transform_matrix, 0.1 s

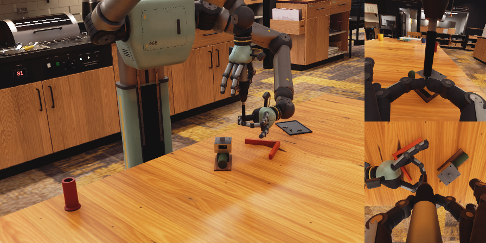R 511 91 249, -3 -1 -100, 22 -98 0, 25, tips 0 -23 144, 23 77 145, 0 20 146, -23 77 145. L 515 91 108, 17 -98 0, -98 -17 0, 0, tips 0 11 129, 23 -86 142, 0 -7 131, -23 -83 143. Base. Camera 1766 -872 660, -82 47 -32, 51 86 -6
right matrix: 0.975 0.221 -0.030 0.511 0.221 -0.975 -0.007 0.091 -0.031 0.000 -1.000 0.249; gripper: 0.025; thumb: 0.000 -0.023 0.144; index: 0.023 0.077 0.145; middle: 0.000 0.020 0.146; ring: -0.023 0.077 0.145
left matrix: 0.004 -0.985 0.175 0.515 0.004 -0.175 -0.985 0.091 1.000 0.005 0.003 0.108; gripper: 0.000; thumb: 0.000 0.011 0.129; index: 0.023 -0.086 0.142; middle: 0.000 -0.007 0.131; ring: -0.023 -0.083 0.143
base: 0.000 0.000 0.000

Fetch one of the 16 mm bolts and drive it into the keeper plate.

right matrix: 0.975 0.221 -0.030 0.511 0.221 -0.975 -0.006 0.091 -0.031 -0.001 -1.000 0.250; gripper: 0.010; thumb: 0.000 0.006 0.131; middle: 0.000 -0.019 0.124
left matrix: 0.004 -0.985 0.174 0.515 0.003 -0.174 -0.985 0.091 1.000 0.004 0.002 0.108; gripper: 0.011; thumb: 0.000 0.017 0.129; index: 0.023 -0.093 0.137; middle: 0.000 -0.014 0.131; ring: -0.023 -0.091 0.138
